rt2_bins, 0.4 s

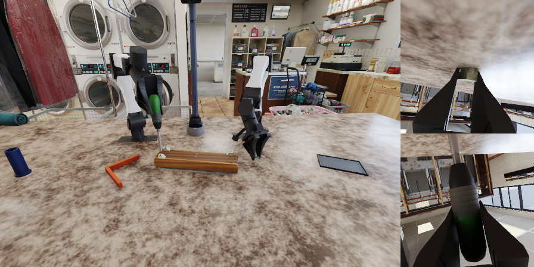R 340 -134 986, 79 48 -39, -52 86 0, 33. L 298 241 774, 65 19 -74, -28 96 1, 24. Camera 922 -11 1167, -91 4 -41, 5 100 -1

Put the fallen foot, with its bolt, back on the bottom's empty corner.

0 128 128 128 128 128 128 178 129 128 133 123 146 127 187
